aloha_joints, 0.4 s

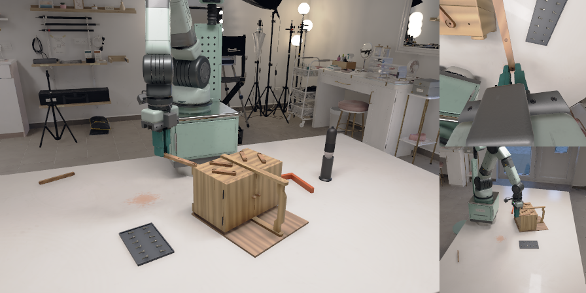R joints 45 23 18 131 -14 28 -49, 304 -204 209, 0 0 -100, 55 -84 0, 12. Camera 1160 -374 549, -87 35 -35, 37 93 2
[0.785, 0.401, 0.306, 2.285, -0.251, 0.488, -0.854, 0.13]

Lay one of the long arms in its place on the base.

[0.599, 0.414, 0.386, 2.288, -0.313, 0.490, -0.842, 0.06]
